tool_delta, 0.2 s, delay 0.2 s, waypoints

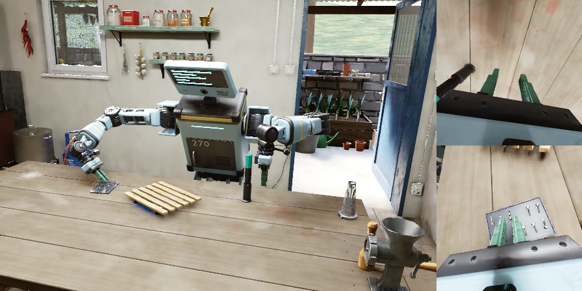R -571 653 1661, 66 74 -11, -16 0 -99, 14. L 210 519 1358, 0 100 0, -24 0 -97, 44. Base. Camera 691, 1 26 97, 100 -3 0

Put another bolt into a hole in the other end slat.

R500502524499500501499 L500500500 B500499500
